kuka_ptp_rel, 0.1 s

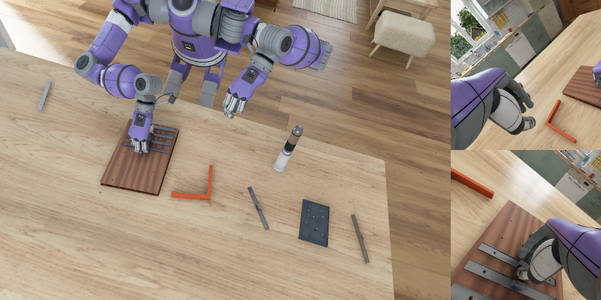R joints 91 18 -66 108 26 -98 67, 531 23 38, 0 0 -100, 100 5 0, 15, tips 15 32 125, 24 62 126, 6 62 125, -10 40 66. L joints 135 82 -69 118 91 -72 20, 488 295 293, 16 -6 -98, -93 33 -17, 15, tips 15 -32 124, 24 -62 126, 6 -62 125, -10 -40 66. Torso joints 299. Base. Camera 1074 359 902, -59 -6 -81, -27 95 13

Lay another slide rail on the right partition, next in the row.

R: PTP_REL {A1 0.25, A2 -0.08, A3 0.26, A4 0.15, A5 0.27, A6 -0.40, A7 -0.10}
R: GRIP(15.5)
